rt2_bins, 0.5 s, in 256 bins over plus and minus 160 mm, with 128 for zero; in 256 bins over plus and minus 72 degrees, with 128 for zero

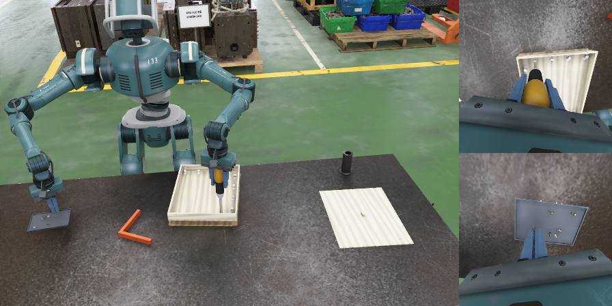R 494 -339 42, 0 1 -100, 46 -89 0, 2. L 583 292 175, 2 -1 -100, -42 -91 0, 36. Base. Camera 1708 281 1035, -84 4 -55, 7 100 -4

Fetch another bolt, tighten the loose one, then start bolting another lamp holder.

0 128 128 128 128 128 128 255 128 128 127 128 128 128 255 128 128 128
